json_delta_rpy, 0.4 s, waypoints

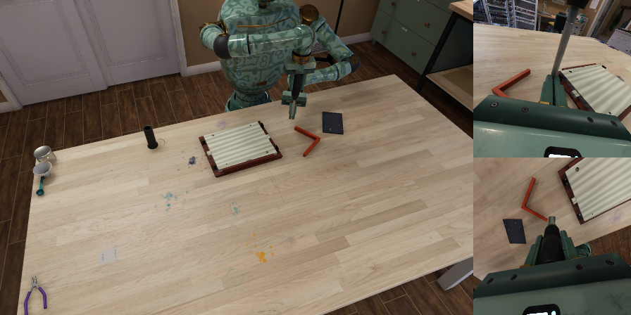R 535 -11 274, 0 0 -100, -26 -97 0, 33. L 525 -5 109, 84 -48 -25, -50 -87 0, 2. Base. Camera 1466 -570 1030, -64 20 -74, 32 95 -1

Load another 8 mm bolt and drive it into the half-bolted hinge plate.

{"right": {"position": {"x": -0.3, "y": -0.1, "z": 1.5}, "rotation": {"roll": -0.1, "pitch": 0.1, "yaw": 0.0}, "grip": 0.00}, "left": {"position": {"x": -0.3, "y": 0.5, "z": -0.8}, "rotation": {"roll": 0.1, "pitch": 0.1, "yaw": 0.0}, "grip": 0.15}, "base": {"forward": -0.1, "left": 0.0, "turn_left": 0.0}}
